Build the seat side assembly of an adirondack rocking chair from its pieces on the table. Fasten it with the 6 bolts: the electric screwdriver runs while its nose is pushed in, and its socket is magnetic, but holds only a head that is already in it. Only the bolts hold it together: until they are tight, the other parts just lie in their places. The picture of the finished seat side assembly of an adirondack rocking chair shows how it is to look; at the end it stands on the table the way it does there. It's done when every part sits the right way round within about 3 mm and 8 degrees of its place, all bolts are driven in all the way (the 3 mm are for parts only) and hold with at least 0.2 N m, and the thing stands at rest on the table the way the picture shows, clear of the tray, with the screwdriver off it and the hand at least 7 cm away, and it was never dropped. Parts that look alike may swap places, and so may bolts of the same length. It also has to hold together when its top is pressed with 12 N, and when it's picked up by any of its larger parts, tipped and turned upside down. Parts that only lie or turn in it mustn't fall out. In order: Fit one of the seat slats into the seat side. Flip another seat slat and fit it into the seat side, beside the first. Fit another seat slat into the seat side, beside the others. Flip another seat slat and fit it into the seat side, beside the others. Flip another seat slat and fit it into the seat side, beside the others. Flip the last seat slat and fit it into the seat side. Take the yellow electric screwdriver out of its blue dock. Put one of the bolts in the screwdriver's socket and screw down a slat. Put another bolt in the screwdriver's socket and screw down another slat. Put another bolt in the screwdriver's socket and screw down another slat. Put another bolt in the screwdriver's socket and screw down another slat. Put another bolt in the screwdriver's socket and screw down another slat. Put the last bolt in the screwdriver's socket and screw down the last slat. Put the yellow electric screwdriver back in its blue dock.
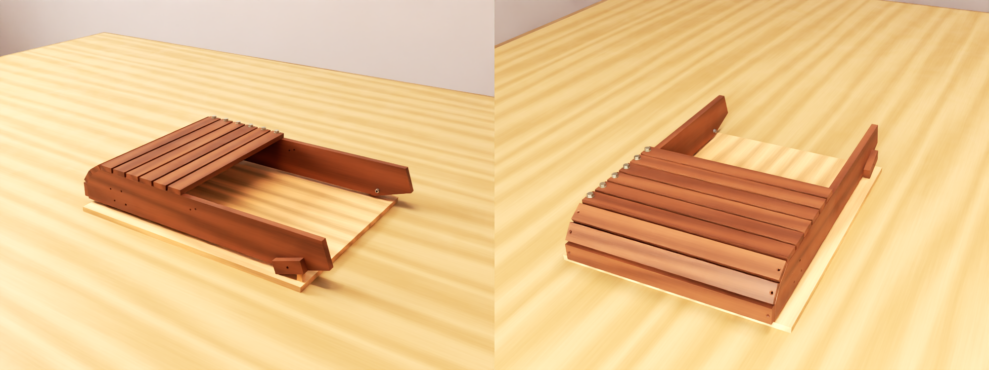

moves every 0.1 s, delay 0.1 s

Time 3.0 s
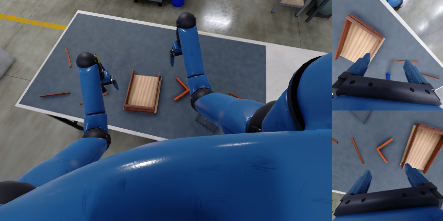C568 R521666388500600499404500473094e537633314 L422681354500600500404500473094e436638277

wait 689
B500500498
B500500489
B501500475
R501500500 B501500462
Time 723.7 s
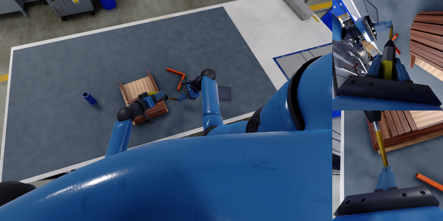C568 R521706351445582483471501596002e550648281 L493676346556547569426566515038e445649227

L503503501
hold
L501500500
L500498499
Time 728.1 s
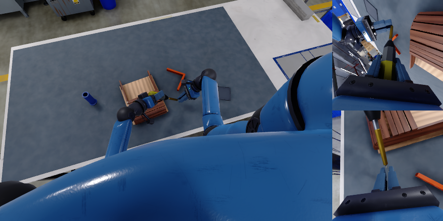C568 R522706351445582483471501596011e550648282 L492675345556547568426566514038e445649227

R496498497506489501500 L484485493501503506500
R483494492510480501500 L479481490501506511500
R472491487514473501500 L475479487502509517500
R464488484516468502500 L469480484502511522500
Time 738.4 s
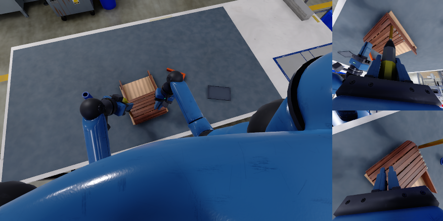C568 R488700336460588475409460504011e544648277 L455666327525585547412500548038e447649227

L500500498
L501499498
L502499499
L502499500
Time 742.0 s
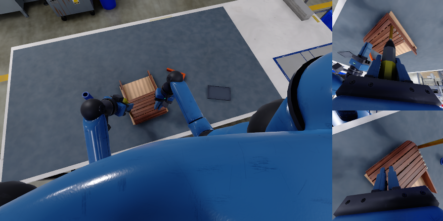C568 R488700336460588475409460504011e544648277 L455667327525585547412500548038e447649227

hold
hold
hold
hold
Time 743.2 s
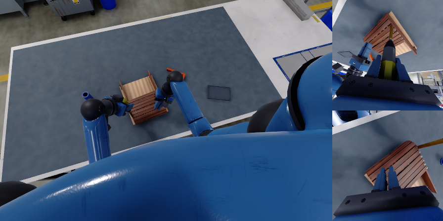C568 R488700336460588475409460504011e544648277 L455667327525585547412500548038e447649227

hold
hold
hold
hold
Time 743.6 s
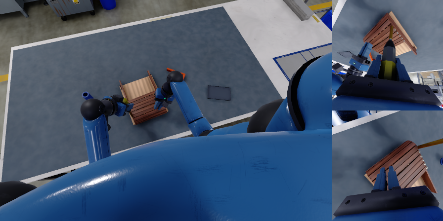C568 R488700336460588475409460504011e544648277 L455667327525585547412500548038e447649227

hold
hold
hold
R500501500 L500500499
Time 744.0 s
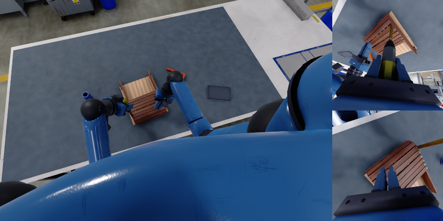C568 R488700336460588475409460504011e544648277 L455667327525585547412500548038e447649227

R500502500
R500503500 L500501499
R500503500
R500503500
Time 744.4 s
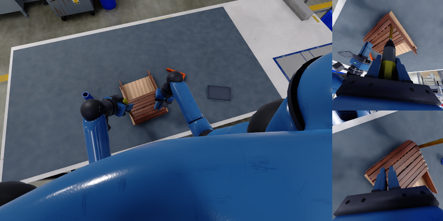C568 R488701336460588475409460503011e544648277 L455667327525584547412500548038e447649226

R500503500
R500502500 L500502500
R500502500 L500501500
hold
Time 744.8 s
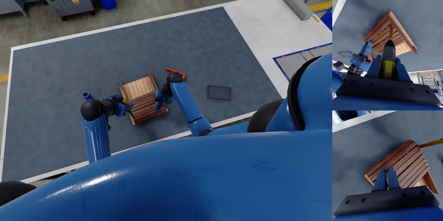C568 R488702336460588475409460503010e544648277 L455667327525584547412500548038e447649226

hold
hold
hold
hold
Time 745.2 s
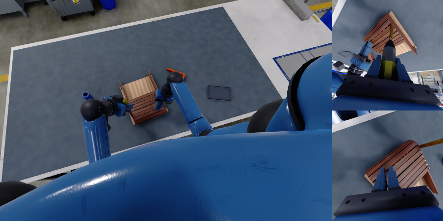C568 R488702336460588475409460503010e544648278 L455667327525584548412500548038e447649226

hold
hold
hold
hold
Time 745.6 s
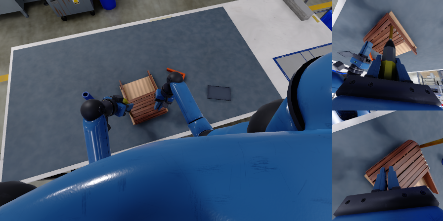C569 R486705332460588476409460504010e542651273 L454669323526584547412500548038e445651222

hold
hold
hold
hold
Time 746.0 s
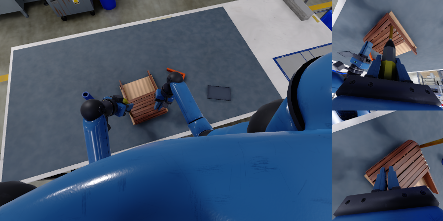C568 R488702336460588475409460503010e544648278 L455667327525584548412500548038e447649226

hold
hold
hold
hold
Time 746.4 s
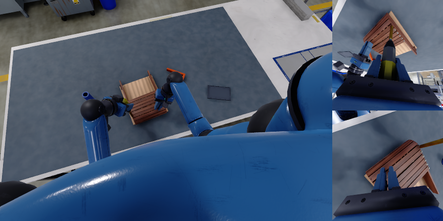C568 R488702336460588475409460503010e544648278 L455667327525584547412500548038e447649226

hold
hold
hold
hold
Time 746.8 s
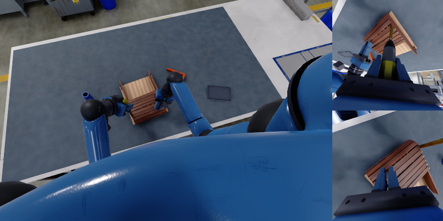C568 R488702336460588475409460503010e544648278 L455667327525584547412500548038e447649226

hold
hold
hold
hold
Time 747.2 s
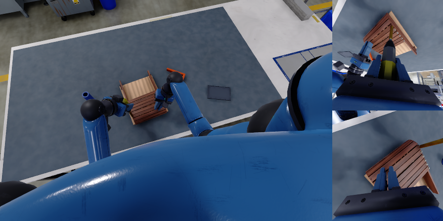C568 R488702336460588475409460503010e544648278 L455667327525584547412500548038e447649226

hold
hold
L500502500
hold
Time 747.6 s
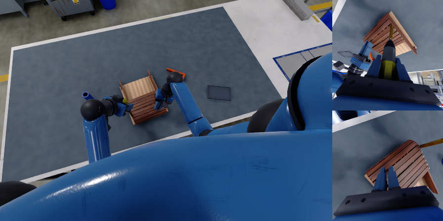C568 R488702336460588475409460503010e544648278 L455667327525584547412500548038e447649226

L500503500
L500503501
L500503501
R500503500
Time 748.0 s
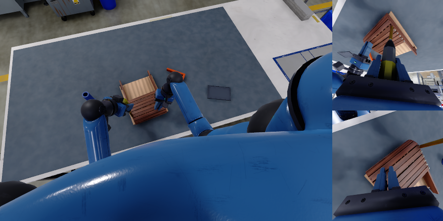C569 R486705332460588476409460504010e542651273 L454670323526584547412500548038e445651222

hold
R500502500
hold
hold
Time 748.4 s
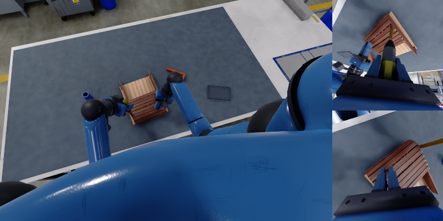C569 R486705332460588476409460504010e542651273 L454670323526584547412500548038e445651222

L500503500
hold
hold
hold
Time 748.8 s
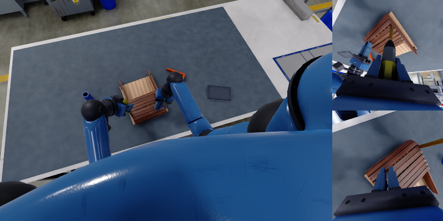C569 R486705332460588476409460504010e542651273 L454670323526584547412500548038e445651222

hold
hold
hold
L500503500
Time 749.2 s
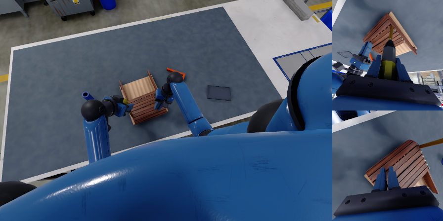C569 R486705332460588476409460504010e542651273 L454670323526584547412500548038e445651222

hold
hold
hold
hold
